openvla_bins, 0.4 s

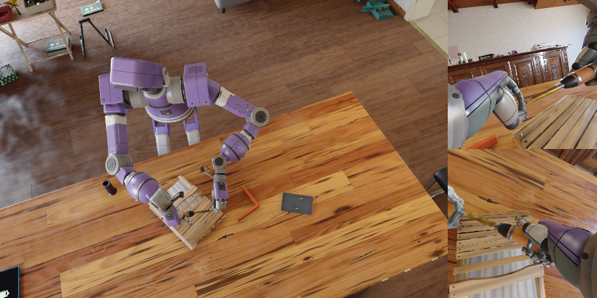R -206 296 1640, 8 -3 100, 19 98 2, 0, tips 66 96 79, 21 31 75, 5 28 62, -11 27 54. L -41 286 1636, -20 93 31, -31 -36 88, 0, tips 18 -39 106, 19 -51 108, 7 -45 63, -10 -43 56. Base. Camera 2397, -7 -53 -84

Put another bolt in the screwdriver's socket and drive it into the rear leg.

128 128 128 128 128 128 0 128 128 128 128 128 128 128 128 128 128 128 128 125 128 127 128 128 128 1 128 128 128 128 128 128 128 128 128 128 128 128 128 128 128
